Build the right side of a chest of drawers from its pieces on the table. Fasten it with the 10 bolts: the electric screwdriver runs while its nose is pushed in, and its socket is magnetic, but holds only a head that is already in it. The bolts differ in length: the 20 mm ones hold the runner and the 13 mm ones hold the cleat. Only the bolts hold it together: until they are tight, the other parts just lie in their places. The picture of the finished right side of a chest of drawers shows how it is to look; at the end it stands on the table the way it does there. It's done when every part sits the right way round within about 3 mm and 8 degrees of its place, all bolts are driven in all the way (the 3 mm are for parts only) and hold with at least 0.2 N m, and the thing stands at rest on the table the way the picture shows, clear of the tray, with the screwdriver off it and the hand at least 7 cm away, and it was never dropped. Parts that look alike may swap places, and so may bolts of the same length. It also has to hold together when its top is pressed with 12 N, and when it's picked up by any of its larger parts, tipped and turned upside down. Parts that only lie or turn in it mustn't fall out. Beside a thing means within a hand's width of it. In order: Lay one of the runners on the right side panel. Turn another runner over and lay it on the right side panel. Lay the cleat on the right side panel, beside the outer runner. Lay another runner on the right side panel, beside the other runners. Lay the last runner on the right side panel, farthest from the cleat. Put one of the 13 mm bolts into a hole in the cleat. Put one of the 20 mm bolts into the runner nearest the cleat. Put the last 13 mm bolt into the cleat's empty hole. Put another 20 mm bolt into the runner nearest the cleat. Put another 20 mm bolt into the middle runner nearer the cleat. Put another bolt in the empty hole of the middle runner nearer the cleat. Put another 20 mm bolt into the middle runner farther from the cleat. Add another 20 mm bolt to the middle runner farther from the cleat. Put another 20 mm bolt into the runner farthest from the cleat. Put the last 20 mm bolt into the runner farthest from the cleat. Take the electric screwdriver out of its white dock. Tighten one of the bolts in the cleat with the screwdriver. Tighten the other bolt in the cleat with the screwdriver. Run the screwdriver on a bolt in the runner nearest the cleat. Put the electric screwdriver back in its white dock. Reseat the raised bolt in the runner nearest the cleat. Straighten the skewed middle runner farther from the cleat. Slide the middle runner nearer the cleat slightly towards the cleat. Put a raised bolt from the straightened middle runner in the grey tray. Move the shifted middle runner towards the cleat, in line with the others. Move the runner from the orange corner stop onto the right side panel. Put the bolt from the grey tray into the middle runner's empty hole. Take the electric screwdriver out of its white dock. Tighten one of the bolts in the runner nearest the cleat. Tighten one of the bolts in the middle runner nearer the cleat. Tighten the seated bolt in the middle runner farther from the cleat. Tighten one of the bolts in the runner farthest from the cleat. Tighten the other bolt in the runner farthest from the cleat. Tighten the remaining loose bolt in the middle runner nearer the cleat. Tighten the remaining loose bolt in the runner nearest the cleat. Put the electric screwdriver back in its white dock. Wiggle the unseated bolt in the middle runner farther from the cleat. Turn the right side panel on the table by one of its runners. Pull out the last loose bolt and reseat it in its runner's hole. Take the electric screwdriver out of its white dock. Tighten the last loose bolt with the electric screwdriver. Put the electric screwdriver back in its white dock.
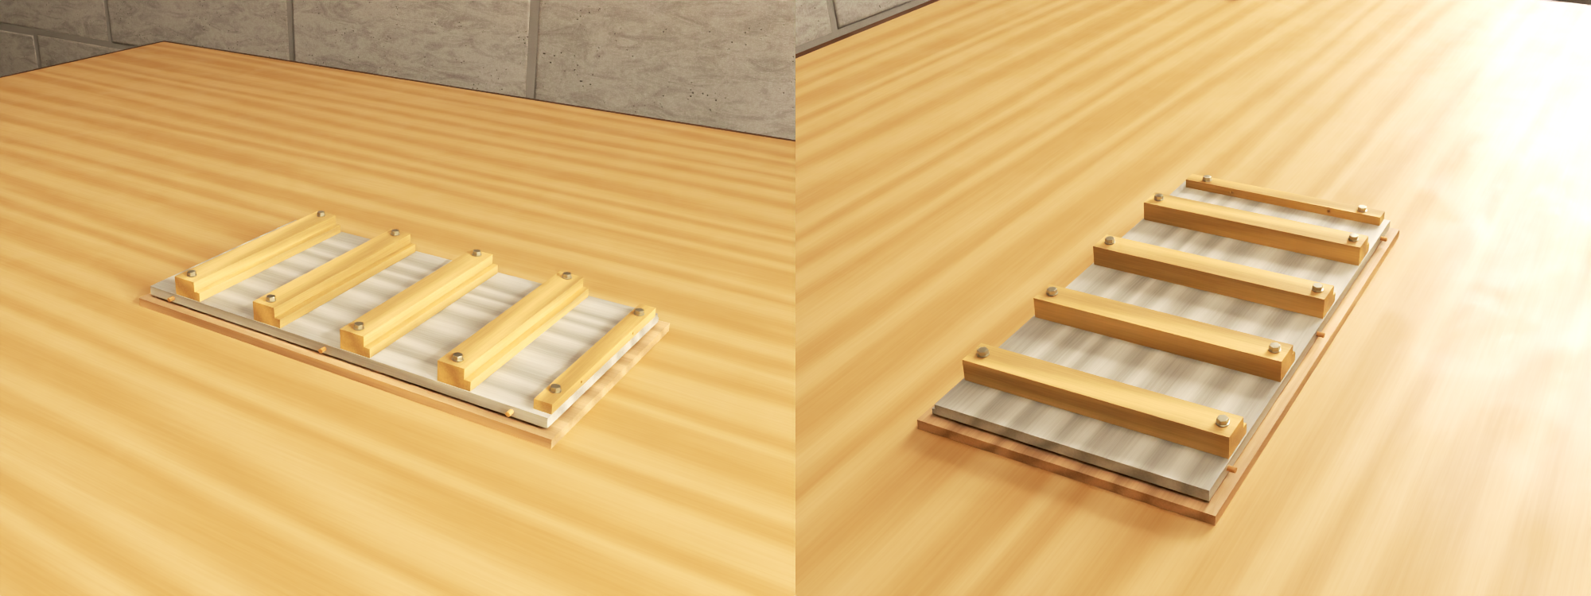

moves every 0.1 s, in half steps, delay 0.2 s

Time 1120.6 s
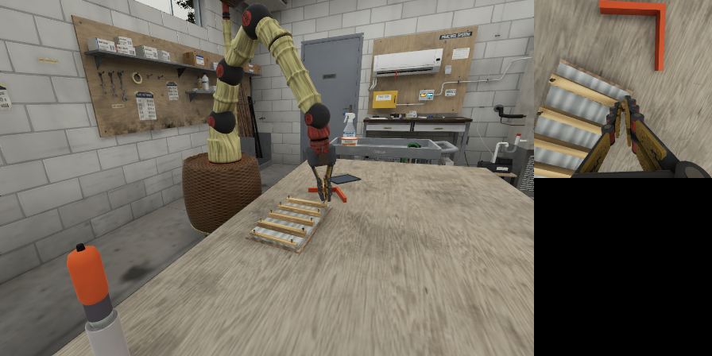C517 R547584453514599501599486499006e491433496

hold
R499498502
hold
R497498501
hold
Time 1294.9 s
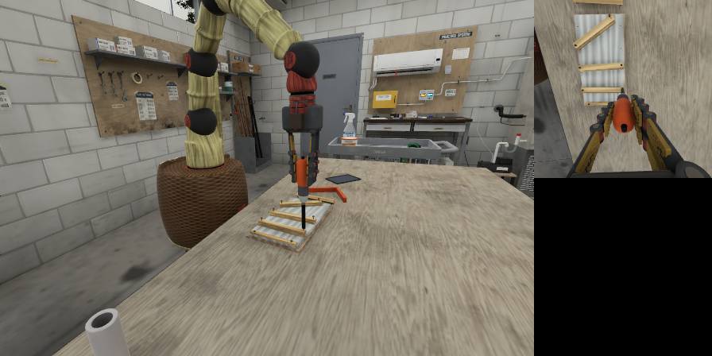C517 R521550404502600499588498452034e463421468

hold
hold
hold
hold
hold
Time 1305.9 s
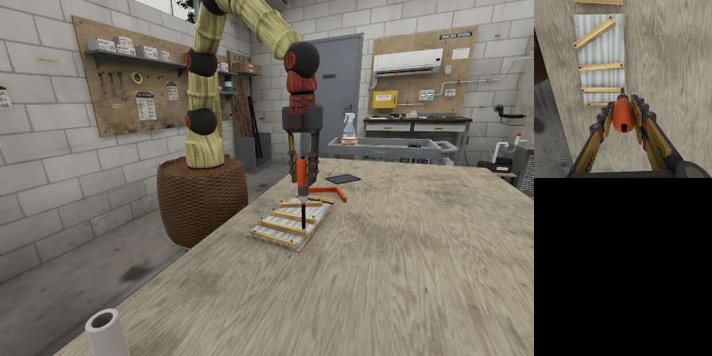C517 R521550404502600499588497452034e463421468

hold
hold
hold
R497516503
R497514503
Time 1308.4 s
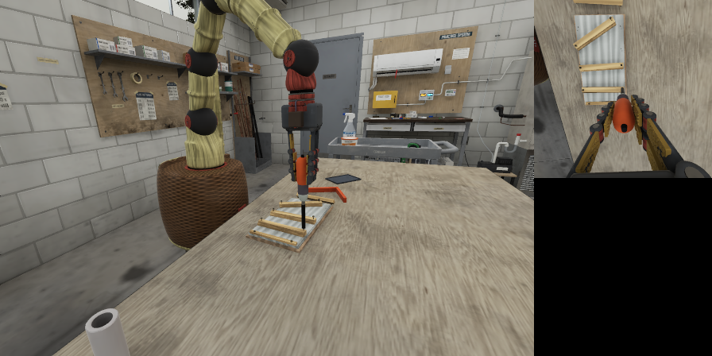C517 R521549404503600499588497452034e462420469

hold
hold
hold
hold
hold
hold
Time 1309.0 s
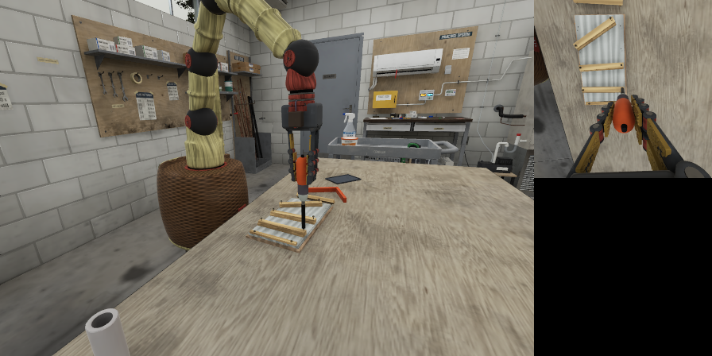C517 R521549404503600499588497452034e462420469

hold
hold
hold
hold
hold
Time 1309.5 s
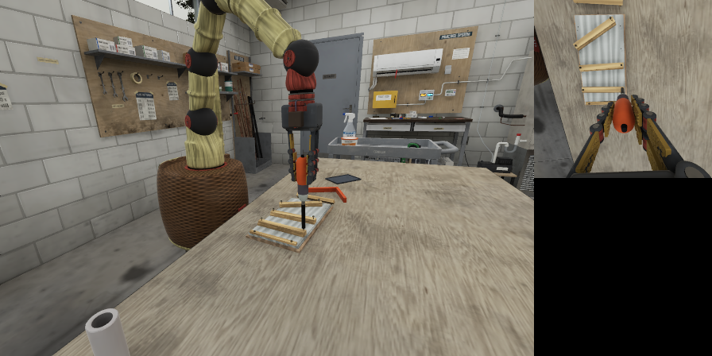C517 R521549404503600499588497452034e462420469

hold
hold
hold
hold
hold
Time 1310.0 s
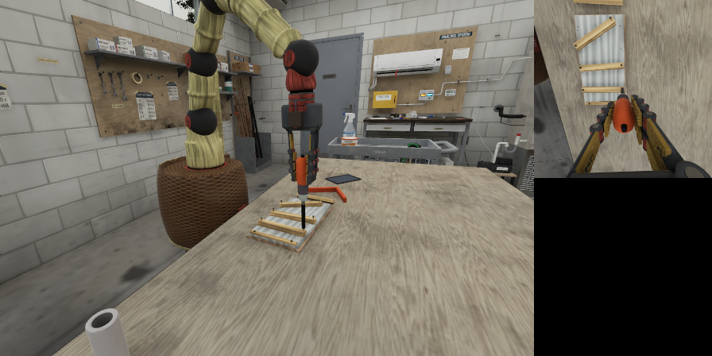C517 R521549404503600499588497452034e462420469

hold
hold
hold
hold
hold
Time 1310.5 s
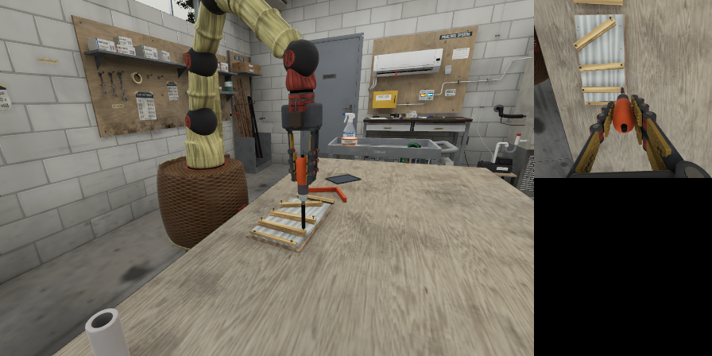C517 R521549404503600499588497452034e462420469

hold
hold
hold
hold
hold
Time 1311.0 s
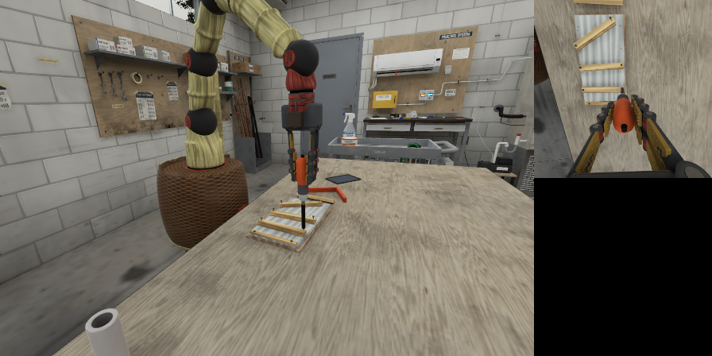C517 R521549404503600499588497452034e462420469

hold
hold
hold
hold
hold
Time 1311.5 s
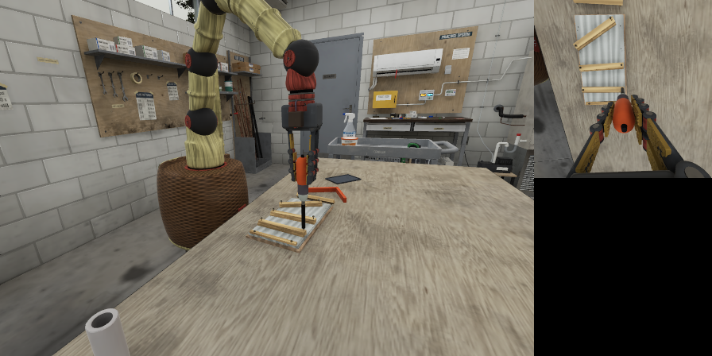C517 R521549404503600499588497452034e462420469

hold
hold
hold
hold
hold
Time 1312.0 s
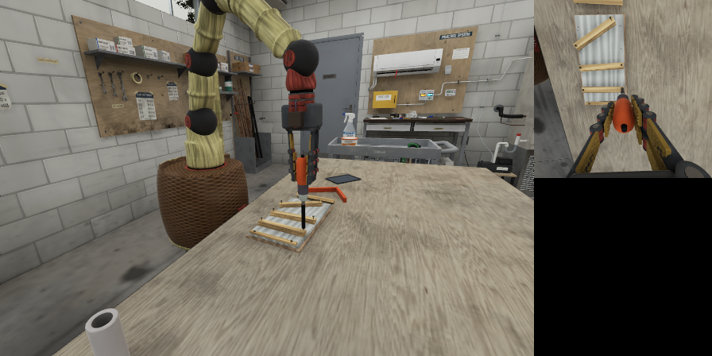C517 R521549404503600499588497452034e462420469

hold
hold
hold
hold
hold
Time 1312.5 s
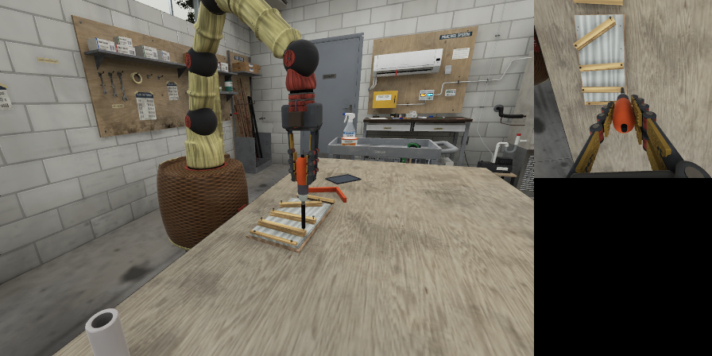C517 R521549404503600499588497452034e462420469

hold
hold
hold
hold
hold
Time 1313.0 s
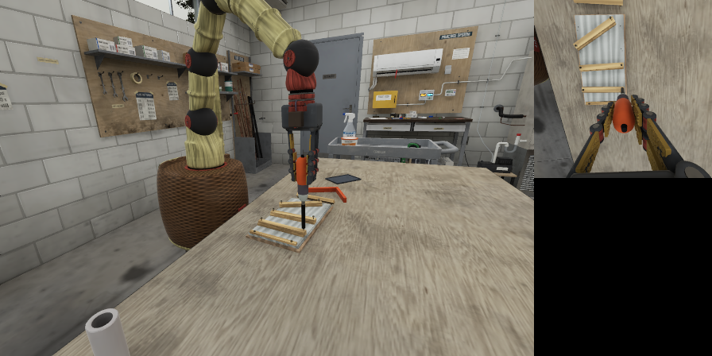C517 R521549404503600499588497452034e462420469

hold
hold
hold
hold
hold
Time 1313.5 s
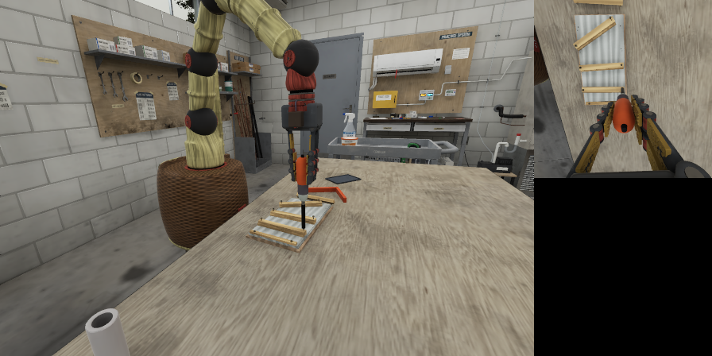C517 R521549404503600499588497452034e462420469

hold
hold
hold
hold
hold
hold
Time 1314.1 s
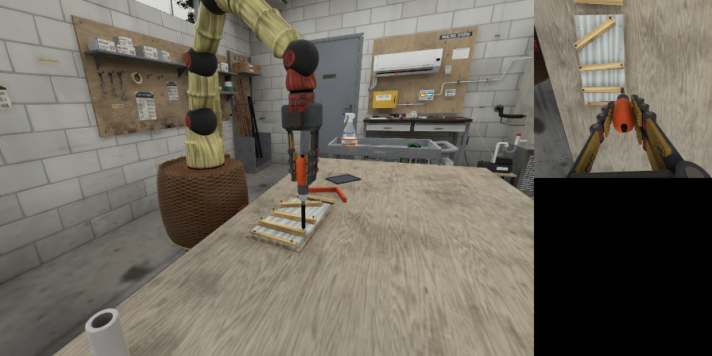C517 R521549404503600499588497452034e462420469

hold
hold
hold
hold
hold
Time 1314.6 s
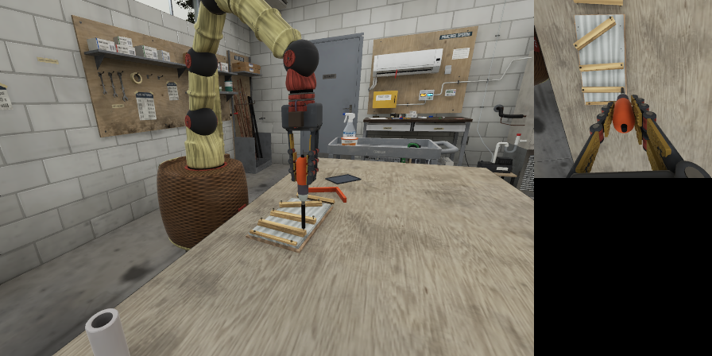C517 R521549404503600499588497452034e462420469

hold
hold
hold
hold
hold
hold
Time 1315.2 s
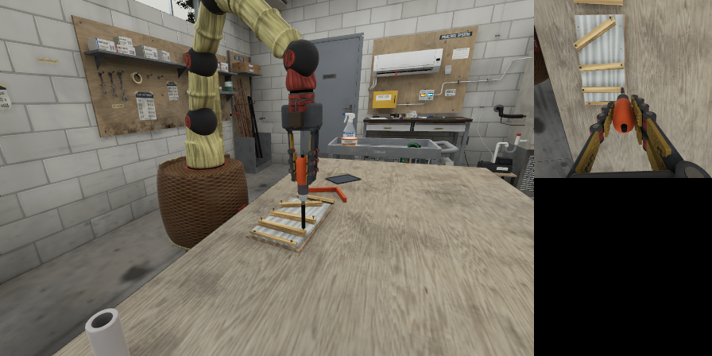C517 R521549404503600499588497452034e462420469

hold
hold
hold
hold
R497498501
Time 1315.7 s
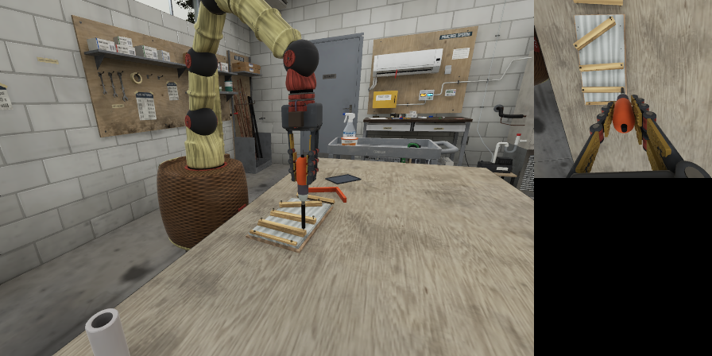C517 R521549404503600499588497452034e462420469

R497496501
hold
R499494502
R499492502
R499490504
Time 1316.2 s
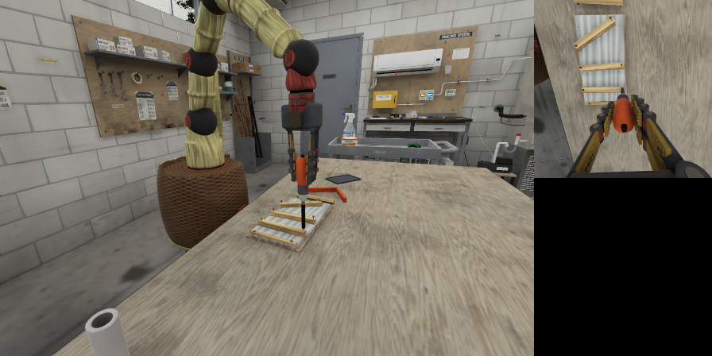C517 R521549404503600499588497452034e462420469

R499488504
R499488502
R499490502
R499492502
hold
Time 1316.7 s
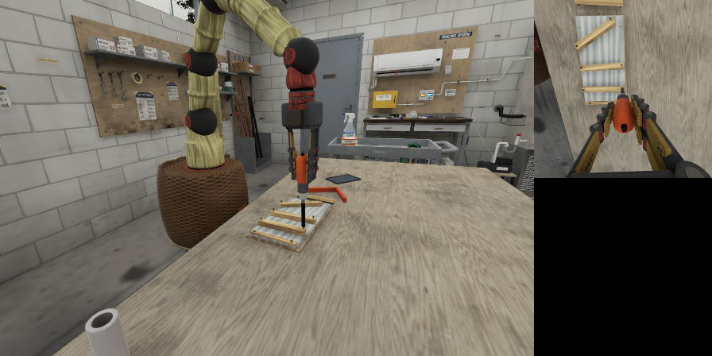C517 R521548404502600499588497452034e462420469

hold
hold
hold
hold
hold
hold
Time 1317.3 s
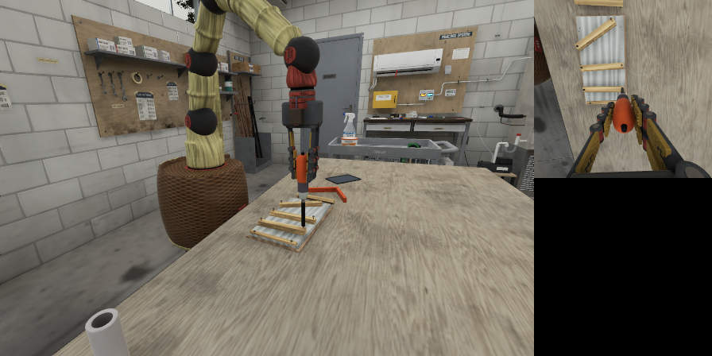C517 R521547404502600499588498452034e462420469

hold
hold
hold
hold
hold
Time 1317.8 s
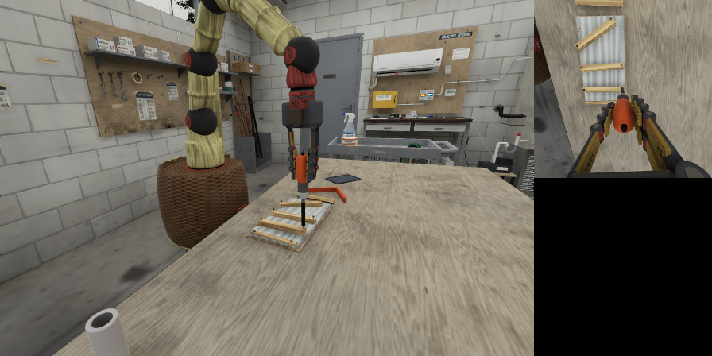C517 R521547404502600499588498452034e462420469

hold
hold
hold
hold
hold
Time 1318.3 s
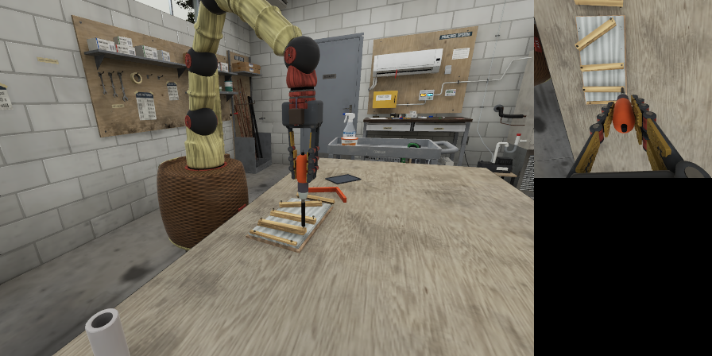C517 R521547404502600499588498452034e462420469

hold
hold
hold
hold
hold
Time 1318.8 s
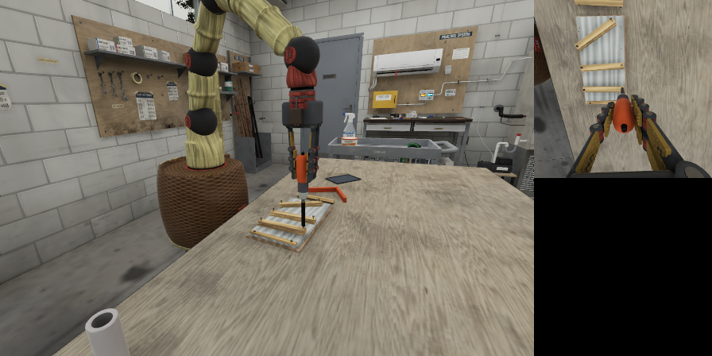C517 R521547404502600499588498452034e462420469

hold
hold
hold
hold
hold
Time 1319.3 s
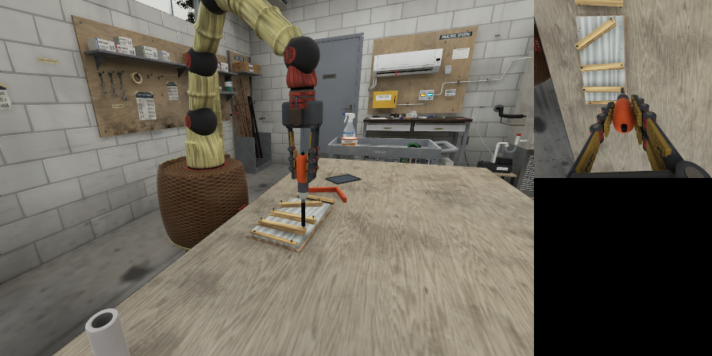C517 R521547404502600499588498452034e462420469

hold
hold
hold
hold
hold
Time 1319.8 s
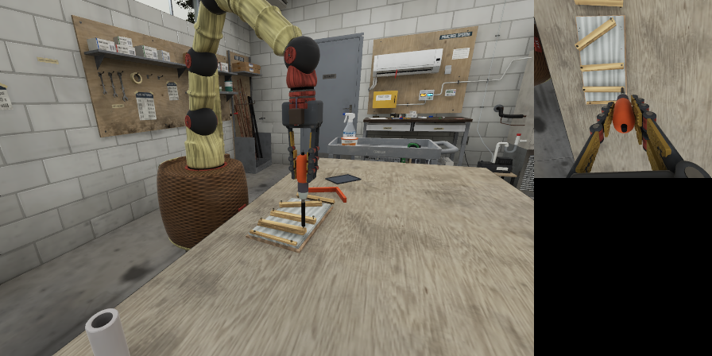C517 R521547404502600499588498452034e462420469

hold
hold
hold
hold
hold
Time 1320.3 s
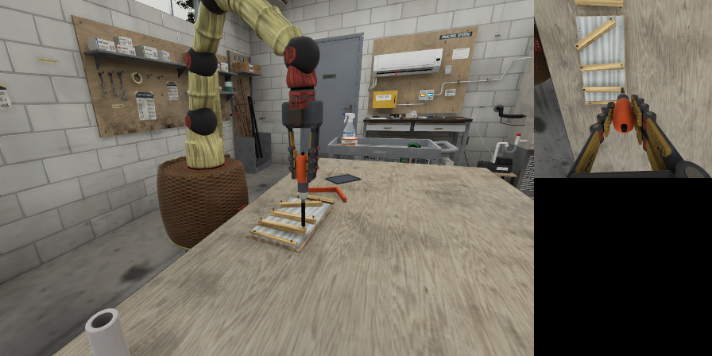C517 R521547404502600499588498452034e462420469

hold
hold
hold
hold
hold
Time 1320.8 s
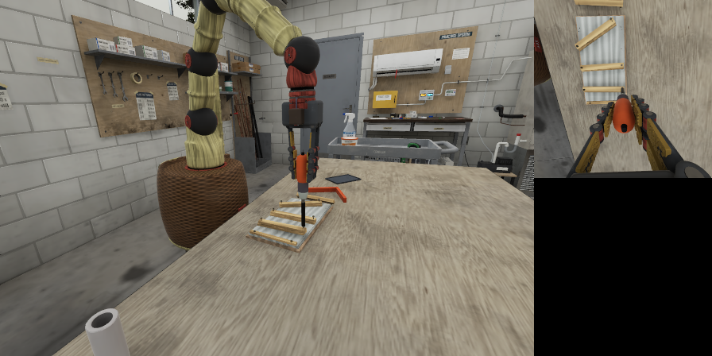C517 R521547404502600499588498452034e462420469

hold
hold
hold
hold
hold
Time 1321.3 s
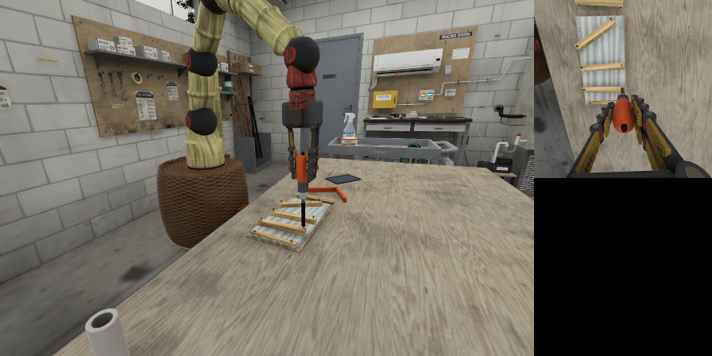C517 R521547404502600499588498452034e462420469

hold
hold
hold
hold
hold
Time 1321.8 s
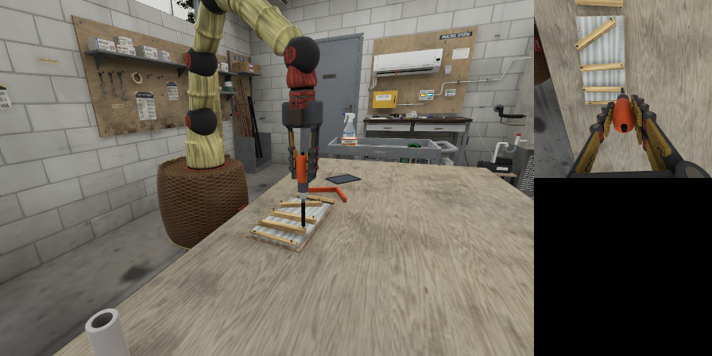C517 R521547404502600499588498452034e462420469

hold
hold
hold
hold
hold
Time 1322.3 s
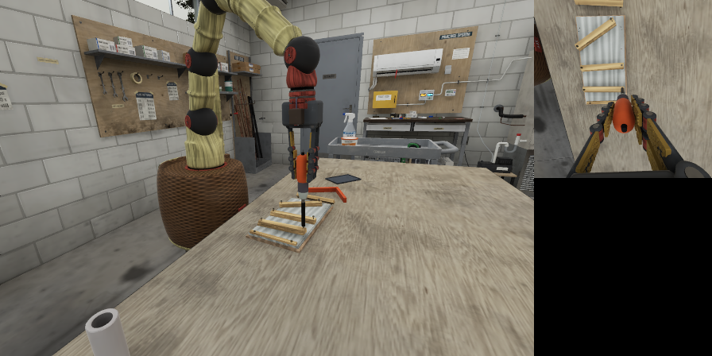C517 R521547404502600499588498452034e462420469

hold
hold
hold
hold
hold
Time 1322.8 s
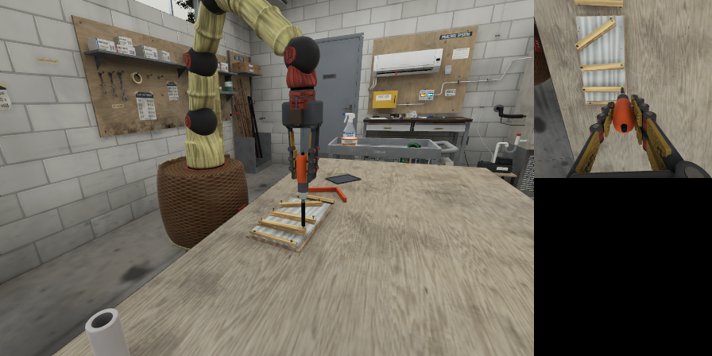C517 R521547404502600499588498452034e462420469

hold
hold
hold
hold
hold
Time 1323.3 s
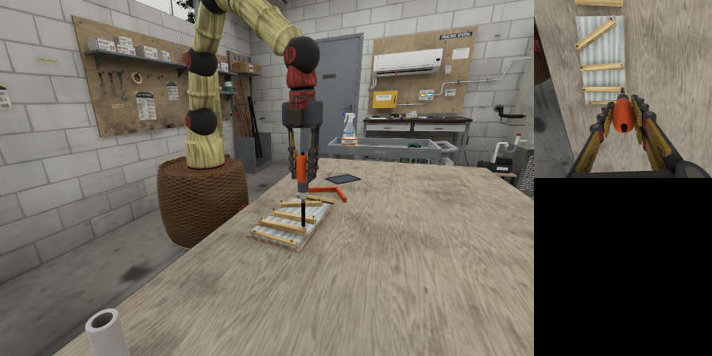C517 R521547404502600499588498452034e462420469

hold
hold
hold
hold
hold
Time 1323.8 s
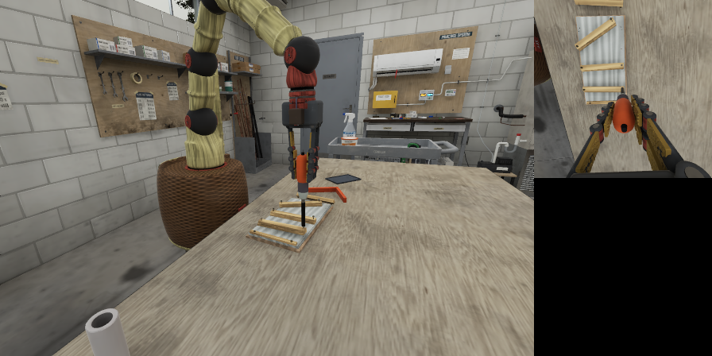C517 R521547404502600499588498452034e462420469

hold
hold
hold
hold
hold
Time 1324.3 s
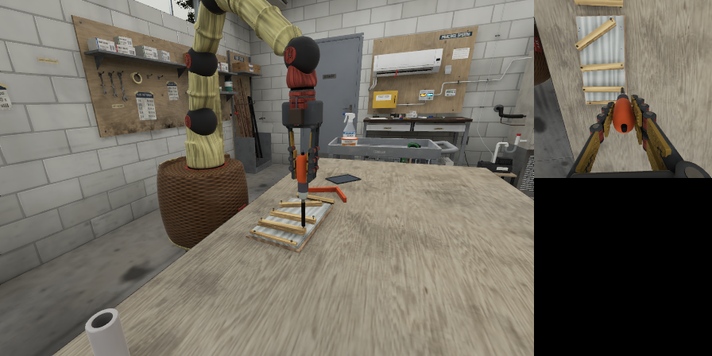C517 R521547404502600499588498452034e462420469

hold
hold
hold
hold
hold
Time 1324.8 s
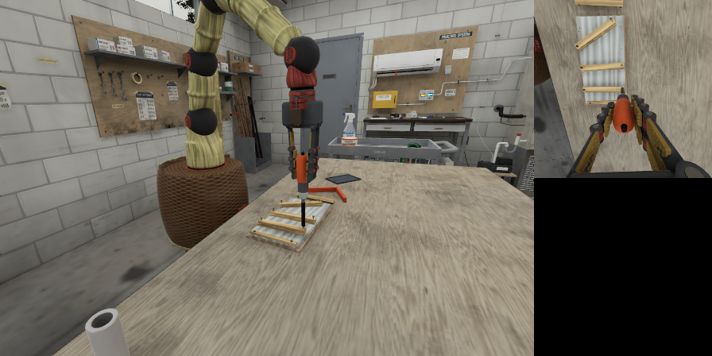C517 R521547404502600499588498452034e462420469

hold
hold
hold
hold
hold
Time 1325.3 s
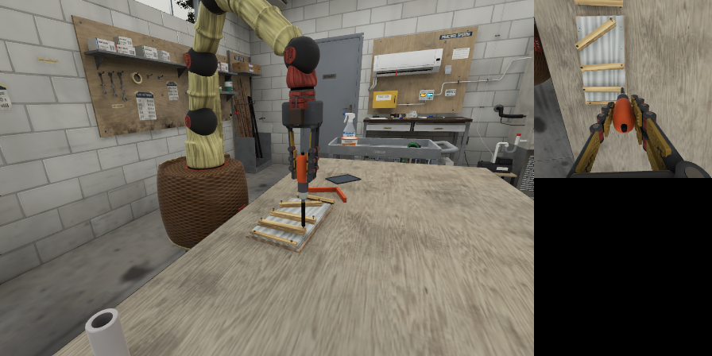C517 R521547404502600499588498452034e462420469

hold
hold
hold
hold
hold
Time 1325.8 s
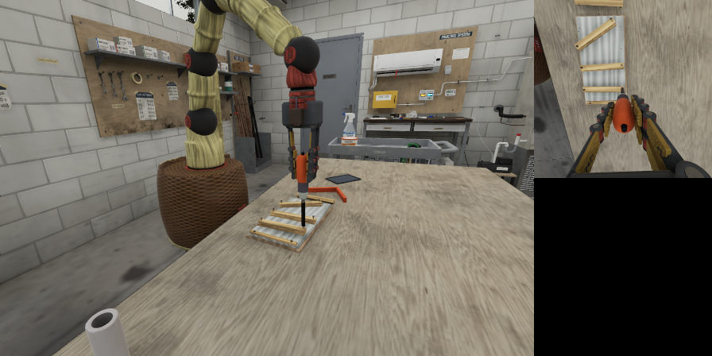C517 R521547404502600499588498452034e462420469

hold
hold
hold
hold
hold
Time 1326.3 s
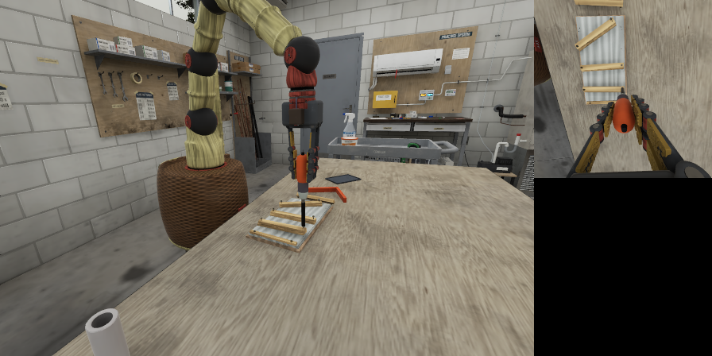C517 R521547404502600499588498452034e462420469

hold
hold
hold
hold
hold
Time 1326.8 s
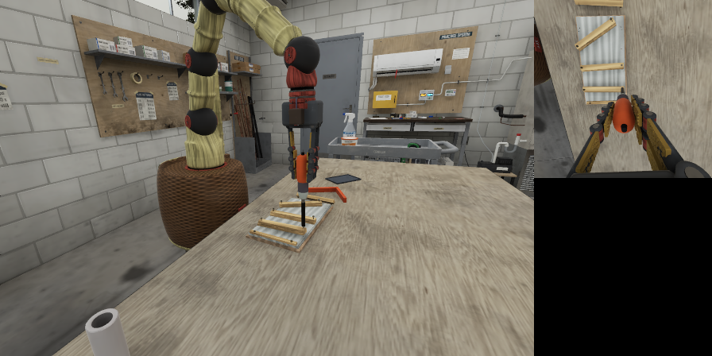C517 R521547404502600499588498452034e462420469

hold
hold
hold
hold
hold
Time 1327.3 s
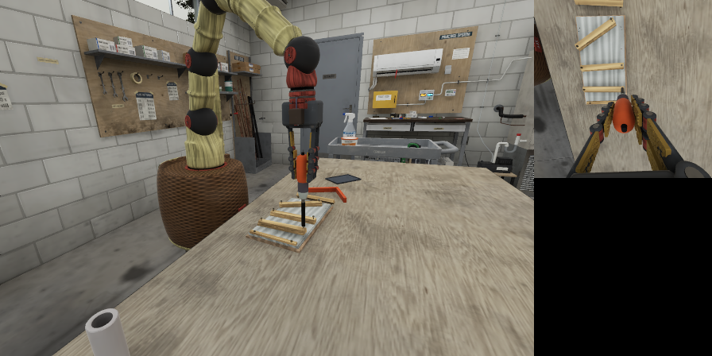C517 R521547404502600499588498452034e462420469

hold
hold
hold
hold
hold
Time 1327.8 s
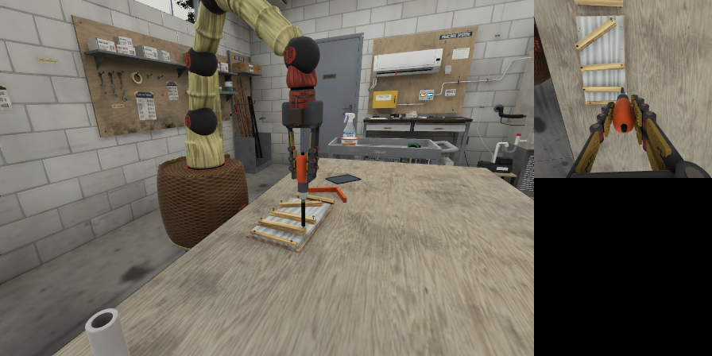C517 R521547404502600499588498452034e462420469

hold
hold
hold
hold
hold
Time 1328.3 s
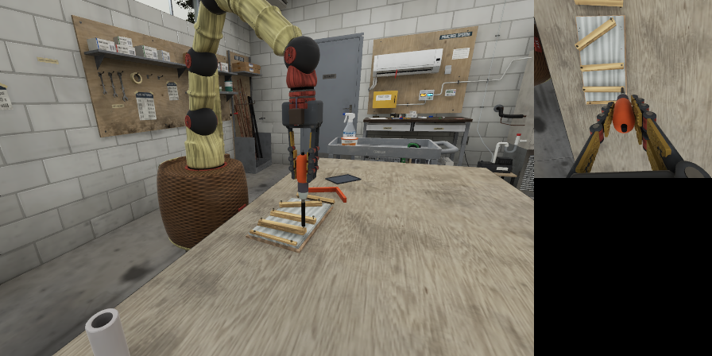C517 R521547404502600499588498452034e462420469

hold
hold
hold
hold
hold
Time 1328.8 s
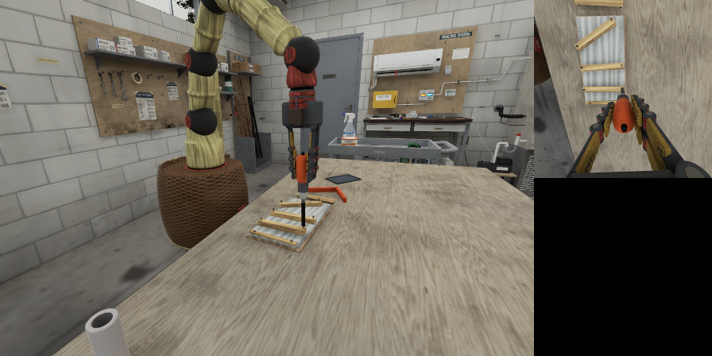C517 R521547404502600499588498452034e462420469

hold
hold
hold
hold
hold
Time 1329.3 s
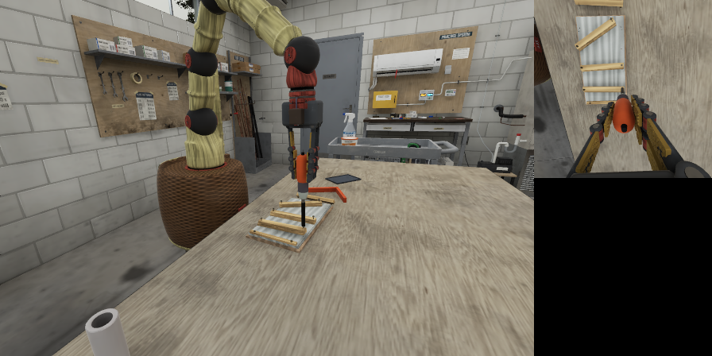C517 R521547404502600499588498452034e462420469

hold
hold
hold
hold
hold
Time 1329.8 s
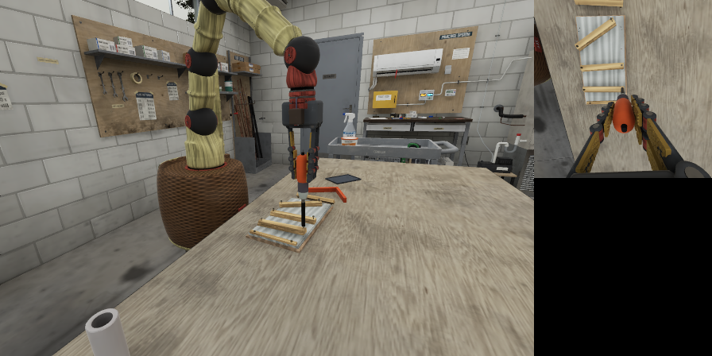C517 R521547404502600499588498452034e462420469

hold
hold
hold
hold
hold
hold
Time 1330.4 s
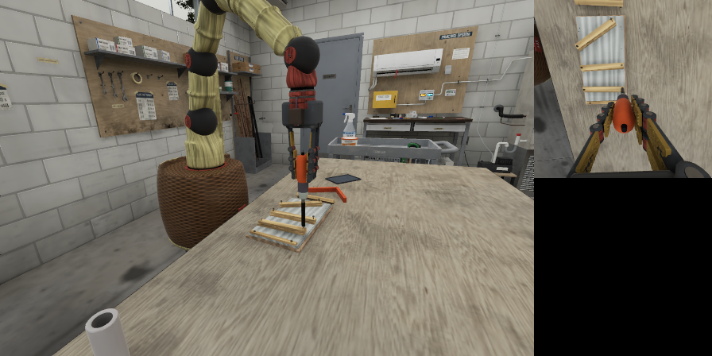C517 R521547404502600499588498452034e462420469

hold
R499496504
R500496504
R500496504
R500496504
